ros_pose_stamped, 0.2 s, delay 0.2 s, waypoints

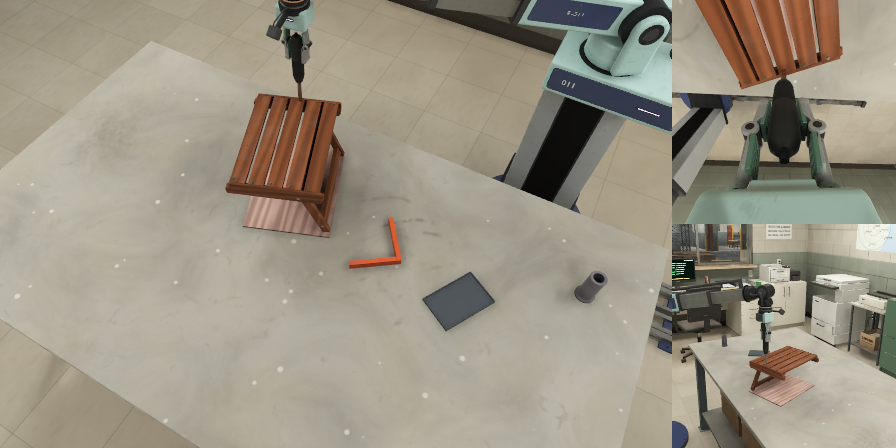R 520 -660 343, 0 -1 -100, 11 -99 1, 30. Base. Camera 1379 -60 1177, -48 -27 -83, -50 87 0
pose: {position: {x: 0.5201, y: -0.6604, z: 0.3434}, orientation: {x: 0.998, y: 0.055, z: 0.000, w: 0.004}}
gripper: {position: 0.0297}
base: {forward: 0.0000, left: 0.0000, turn_left: 0.000}

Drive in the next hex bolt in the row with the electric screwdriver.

pose: {position: {x: 0.5232, y: -0.6688, z: 0.3767}, orientation: {x: 0.998, y: 0.058, z: 0.000, w: -0.001}}
gripper: {position: 0.0192}
base: {forward: 0.0000, left: -0.0005, turn_left: 0.000}
